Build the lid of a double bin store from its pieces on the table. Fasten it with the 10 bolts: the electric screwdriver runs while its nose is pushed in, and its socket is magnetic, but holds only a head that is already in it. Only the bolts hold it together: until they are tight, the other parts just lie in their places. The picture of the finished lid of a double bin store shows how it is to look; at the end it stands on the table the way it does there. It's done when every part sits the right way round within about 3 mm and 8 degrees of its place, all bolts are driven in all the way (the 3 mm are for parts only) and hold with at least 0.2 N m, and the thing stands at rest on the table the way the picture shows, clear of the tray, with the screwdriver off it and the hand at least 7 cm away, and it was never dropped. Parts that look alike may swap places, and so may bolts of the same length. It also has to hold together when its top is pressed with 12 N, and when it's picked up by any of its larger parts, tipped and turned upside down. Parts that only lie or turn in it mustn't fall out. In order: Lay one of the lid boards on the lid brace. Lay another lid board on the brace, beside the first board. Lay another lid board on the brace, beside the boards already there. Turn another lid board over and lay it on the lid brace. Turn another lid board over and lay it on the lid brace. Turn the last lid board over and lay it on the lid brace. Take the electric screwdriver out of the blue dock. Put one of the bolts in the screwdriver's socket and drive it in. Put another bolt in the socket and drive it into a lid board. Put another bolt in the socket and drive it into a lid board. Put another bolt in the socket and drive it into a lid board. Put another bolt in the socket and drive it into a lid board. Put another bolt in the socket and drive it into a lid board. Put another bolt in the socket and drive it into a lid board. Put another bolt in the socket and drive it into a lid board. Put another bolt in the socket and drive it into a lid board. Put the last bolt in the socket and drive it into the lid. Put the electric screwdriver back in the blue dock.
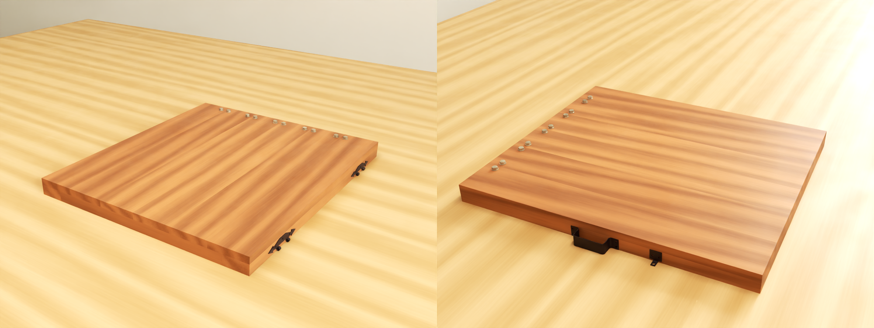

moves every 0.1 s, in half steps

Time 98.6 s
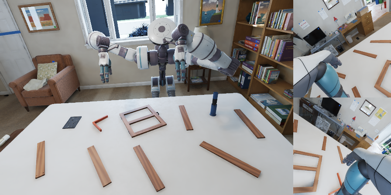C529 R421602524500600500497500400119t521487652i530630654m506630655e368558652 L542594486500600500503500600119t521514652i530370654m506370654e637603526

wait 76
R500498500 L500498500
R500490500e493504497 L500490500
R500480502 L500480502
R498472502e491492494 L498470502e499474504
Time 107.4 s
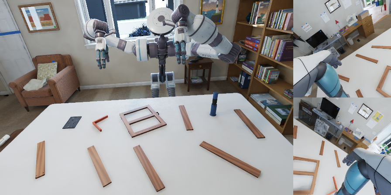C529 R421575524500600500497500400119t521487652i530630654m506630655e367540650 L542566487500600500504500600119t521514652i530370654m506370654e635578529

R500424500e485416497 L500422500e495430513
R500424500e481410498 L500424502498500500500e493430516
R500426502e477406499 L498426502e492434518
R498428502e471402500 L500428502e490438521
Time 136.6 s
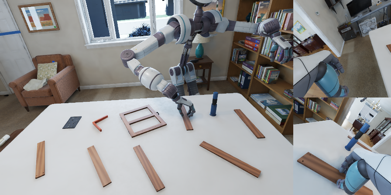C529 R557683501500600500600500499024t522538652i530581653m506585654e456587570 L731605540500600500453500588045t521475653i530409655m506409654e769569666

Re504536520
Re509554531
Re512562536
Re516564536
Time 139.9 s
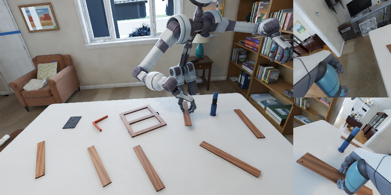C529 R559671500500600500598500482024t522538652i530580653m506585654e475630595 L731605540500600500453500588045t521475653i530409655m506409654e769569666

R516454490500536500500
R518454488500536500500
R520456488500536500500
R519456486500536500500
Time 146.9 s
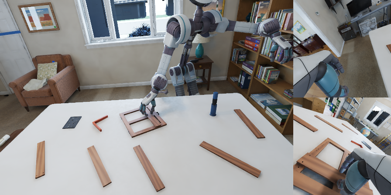C529 R489679508499600500407499463024t522538652i530580653m505585654e518661628 L731605540500600500453500588045t521475653i530409655m506409654e769569666

R500506500
R500504502
R500504502t502520493i500488496m501493497
R500502500t501507498i500497499m501497499
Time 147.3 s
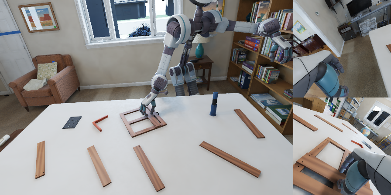C529 R489680509499600500407499463024t522538652i530580653m506585654e518661629 L731605540500600500453500588045t521475653i530409655m506409654e769569666

Rt500494501i500505501m500501500
Rt500490501i500507501m500502500
Rt500489502i500508502m500503501
Rt500491501i500504501m500502501
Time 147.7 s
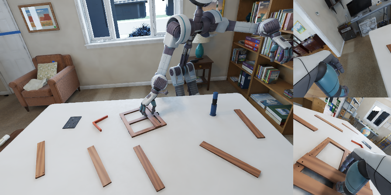C529 R489679509499600500407499463038t522529653i530587655m506587654e518661629 L731605540500600500453500588045t521475653i530409655m506409654e769569666

Rt500498500i500501500
Rt500501500i500499500m500499500
Rt500499500i500503500m500503500
Rt500497500i500504500m500504500
hold
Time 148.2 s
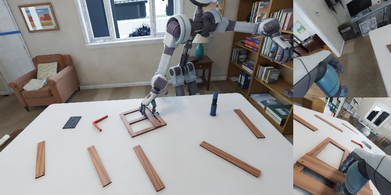C529 R489680509499600500407499463044t521526653i530590655m506591655e518661629 L731605540500600500453500588045t521475653i530409655m506409654e769569666

hold
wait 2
R500496500
R500494500e492498500
R500490500
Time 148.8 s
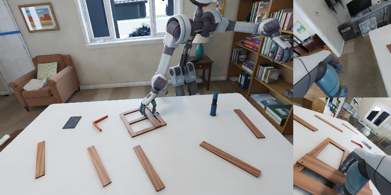C529 R489679508499600500407499463046t521525653i530591655m506591655e517660629 L731605540500600500453500588045t521475653i530409655m506409654e769569666

R500486500
R500488498
R500494500
hold
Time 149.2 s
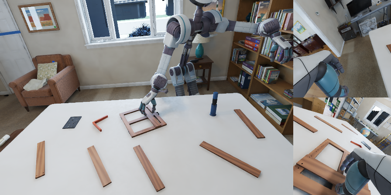C529 R489677509499600500407499463046t521525653i530591655m506591655e517660628 L731605540500600500453500588045t521475653i530409655m506409654e769570666

hold
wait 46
R500500498
R499496494
R497492486
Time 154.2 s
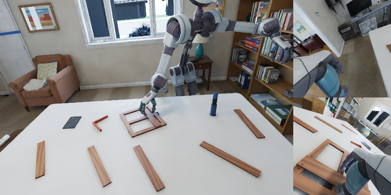C529 R489676508499600500407499463046t521525653i530591655m506591655e517660627 L731605540500600500453500588045t521475653i530409655m506409654e769570666

R495488475
R495484458500498500500
R497482437500496500500
R500482422500496500500e484492426
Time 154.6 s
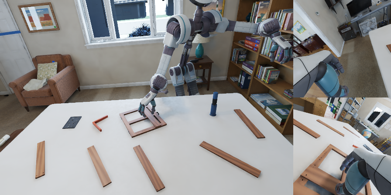C529 R488673497499600500408499461046t521525653i530591655m506591655e515660618 L731605540500600500453500588045t521475653i530409655m506409654e769570666

R508484412500494500500
R515488409500494500500
R525490407498494500500
R536492411498492500500
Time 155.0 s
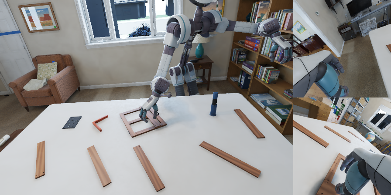C529 R492670477499600500410500457046t521525653i530591655m506591655e515657599 L731605540500600500453500588045t521475653i530409655m506409654e769570666

R549494414498492500500e513486426
R556498417498494500500 L500500500500502500500
R563498421498494500500
R570500426498492500500
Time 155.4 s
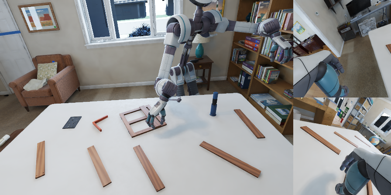C529 R505670459499600500412499452046t521525653i530591655m506591655e519655583 L731605540500600500454500589045t521475653i530409655m506409654e769569666

R573500429500492500500
R575502431500494498500
R578502434498494498500e539486445
R581504438498492500500
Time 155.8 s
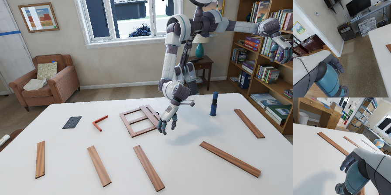C529 R522670445499600500415500448046t521525653i530591655m506591655e528652569 L731605540500600500454500589045t521475653i530409655m506409654e769569666

R582502442498492500500
R584502443498494498500
R584502443500494498500
R584502443500492498500
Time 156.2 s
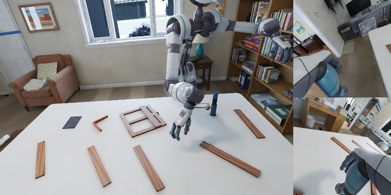C529 R540671432500600501417500444046t521525653i530591655m506591655e539648558 L731605540500600500454500589045t521475653i530409655m506409654e769569666

R586504445498492498500
R587506449498492500500e548476457
R588506451498494500500
R588506451498494498500
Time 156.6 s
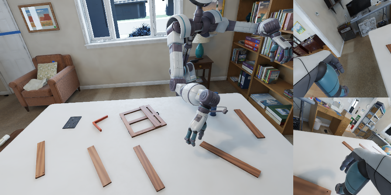C529 R559672421500600500420500440046t521525653i530591655m506591655e551642548 L731605540500600500454500589045t521475653i530409655m506409654e769569666

R590508452500492498500
R588508453500492500500
R590510450498494500500
R586512453498494498500
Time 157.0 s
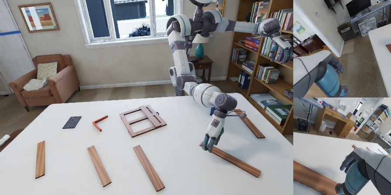C529 R579674410500600501424500436046t521525653i530591655m506591655e564634539 L731605540500600500454500589045t521475653i530409655m506409654e769569666

R581514458498494498500
R568516465
R555514472498496498500
R539512480
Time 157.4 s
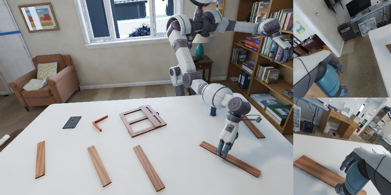C529 R593677403500600500426500433046t521525653i530591655m506591655e575625532 L731605540500600500454500589045t521475653i530409655m506409654e769569666

R522510489
R511506494
R504504499500500500500
hold
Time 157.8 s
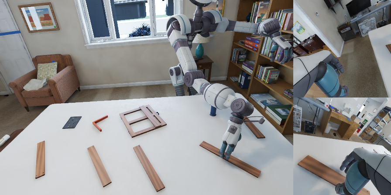C529 R595678402500600500426500433046t521525653i530591655m506591655e578623530 L731605540500600500454500589045t521475653i530409655m506409654e769569666

hold
hold
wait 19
R500502500
R498508500
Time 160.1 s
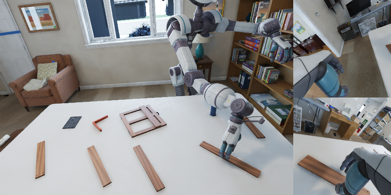C529 R595679402500600500426500433046t521525653i530591655m506591655e578623530 L731605540500600500454500589045t521475653i530409655m506409654e769569666

R498514502
R498520502500498500500
R498518502t500504500i500496500m500496500
R498514500t500507499i500496499m500498499
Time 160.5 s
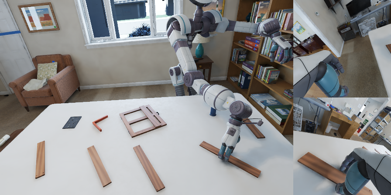C529 R595682402500600500426500432042t521527653i530589655m506589655e577624531 L731605540500600500454500589045t521475653i530409655m506409654e769569666

Rt501516497i500490498m500495498
R500502500t502523495i500486497m500493498
Rt501515497i500491498m500495499
Rt501511497i500493498m500495499
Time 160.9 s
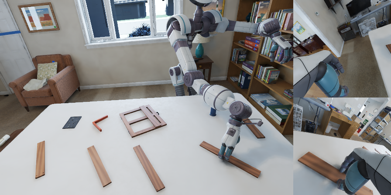C529 R595683402500600500426500432025t522538652i530582653m506586653e577624531 L731605540500600500454500589045t521475653i530409655m506409654e769569666

Rt501512497i500492498
hold
Rt501513496i500491498m500494499
Rt501514496
Rt501515495i500490497
Rt501516495m500494498
Rt501517494i499489497m500493498
Rt501518494
Rt502519494i500488497
Rt502520493i500487496 L500500500
Rt502521493m500492498
Rt502522492m500492497
Ri500486495
Rt502523491i500485495m500491497
Rt502524491
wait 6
R500500500
R500496500
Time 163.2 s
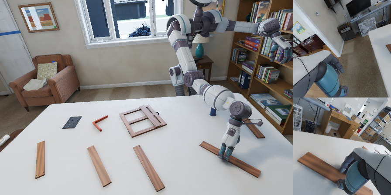C529 R594682402500600500426500433024t522539652i530581653m506586654e577624531 L731605540500600500454500589045t521475653i530409655m506409654e769569666

R500484500
R500468500
R500456500
R500446500
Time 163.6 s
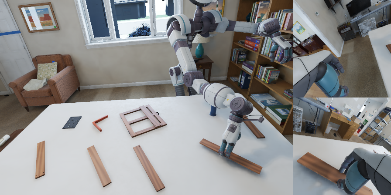C529 R594675402500600500426500432024t521539652i530581653m506586654e577624531 L731605540500600500454500589045t521475653i530409655m506409654e769569666

R500446500
R500452502
R500466502
R500478500
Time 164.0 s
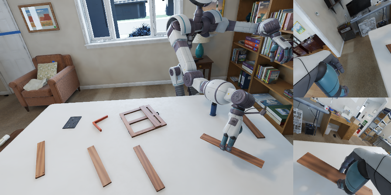C529 R595666403500600500426500432024t521539652i530581653m506586654e577624530 L731605540500600500454500589045t521475653i530409655m506409654e769569666

R500490498
R500496500
hold
hold
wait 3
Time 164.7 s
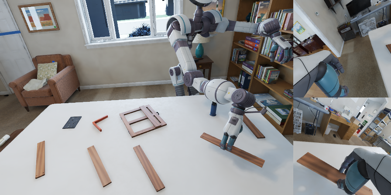C529 R595665403500600500426500432024t521539652i530581653m506586654e577623530 L731605540500600500454500589045t521475653i530409655m506409654e769569666

B499498500
B497496501
B496494502
R498500500 B495492502
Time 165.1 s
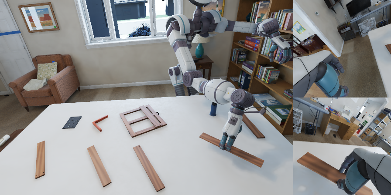C529 R593665403500600500427500432024t521539652i530581653m506586654e575623530 L729605540500600500453500589045t521475653i530409655m506409654e767569667

B493489502
B492487503
B491485503
B490484503
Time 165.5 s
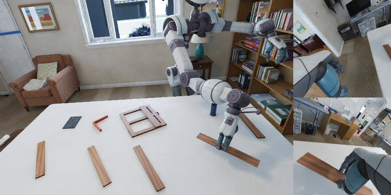C529 R588665403500600500427500432024t521539652i530581653m506586654e570623530 L723605542500600500453500588045t521475653i530409655m506409654e761569669

B488482504
B487480505
B486478505
B485476505
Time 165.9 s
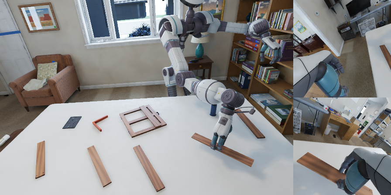C529 R581665404500600500428500431024t521539652i530581653m506586654e562623531 L714605544500600500452500587045t521475653i530409655m506409654e750569672

B484474506
B483473506
B482471506
B481470507
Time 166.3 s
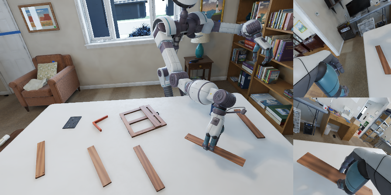C529 R572665404500600500429500429024t521539652i530581653m506586654e550623531 L702605547500600500450500587045t521475653i530409655m506409654e736569675

B481468507
B480467507
B479466508
B478465508
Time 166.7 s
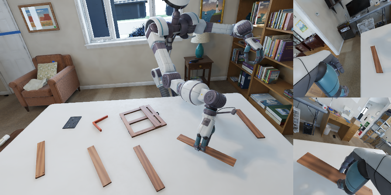C529 R561665405500600500431500428024t521539652i530581653m506586654e536623531 L688605551500600500448499585045t521475653i530409655m506409654e719569679

B477464508
B476463508
B476462509
B476461509
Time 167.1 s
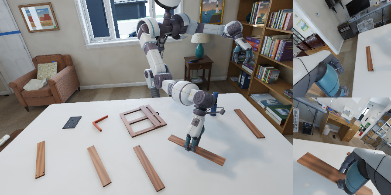C529 R548665405500600500433500426024t521539652i530581653m506586654e520623531 L671605554500600500446500584045t521475653i530409655m506409654e699569684

B476460509
B475460508
B475460508
B475459509
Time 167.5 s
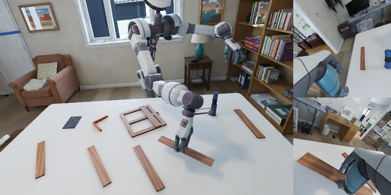C529 R534665405500600500435500424024t521539652i530581653m506586654e503623530 L653605557500600500444500583045t521475653i530409655m506409654e678569687

B475459510
B474459509
B474459509
B475460509
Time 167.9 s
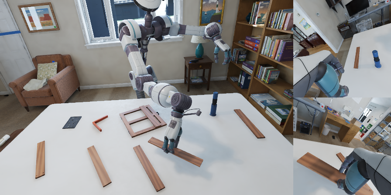C529 R520665404500600500437500422024t521539652i530581653m506586654e486623528 L635605560500600500441500581045t521475653i530409655m506409654e656569691

B475460509
B475460509
B476460509
B476461508
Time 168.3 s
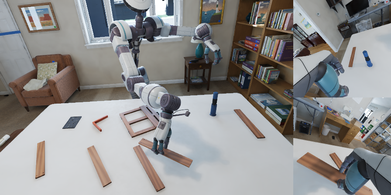C529 R506665404500600500439500421024t521539652i530581653m506586654e469623526 L617605562500600500439500579045t521475653i530409655m506409654e635569693

B476462508
B477463508
B477464508
B478465508
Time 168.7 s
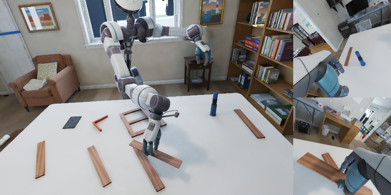C529 R493665403500600500441500419024t521539652i530581653m506586654e453623524 L600605564500600500437500578045t521475653i530409655m506409654e614569695

B479466508
B479467507
B480468507
B481470507
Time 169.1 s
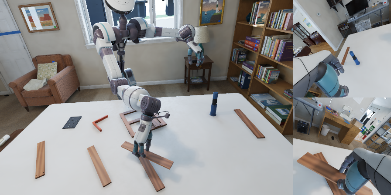C529 R482665401500600500443500418024t521539652i530581653m506586654e439623522 L585605565500600500435500576045t521475653i530409655m506409654e596569697

B482471507
B483473506
B484474505
B485476505
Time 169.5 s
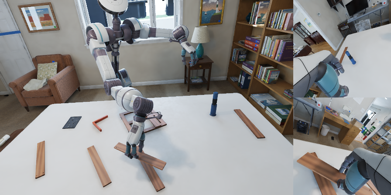C529 R473665400500600500444500417024t521539652i530581653m506586654e427623520 L573605566500600500434500575045t521475653i530409655m506409654e582569698

B486478505
B488480505
B489482504
B490484504
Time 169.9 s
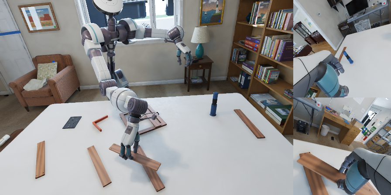C529 R467665399500600500446500416024t521539652i530581653m506586654e418623518 L564605566500600500433500574045t521475653i530409655m506409654e570569698

B491485503
B492487503
B493490502
B494492502
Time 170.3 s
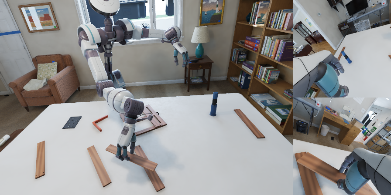C529 R462665398500600500446500416024t521539652i530581653m506586654e413623517 L559605566500600500433500574045t521475653i530409655m506409654e563569698

B496494501
B498496501
hold
hold
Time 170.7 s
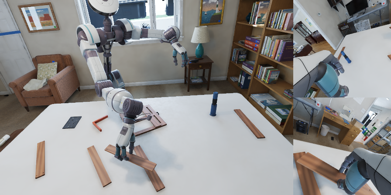C529 R461665398500600500446500416024t521539652i530581653m506586654e411623517 L558605566500600500432500574045t521475653i530409655m506409654e561569698

hold
hold
hold
hold
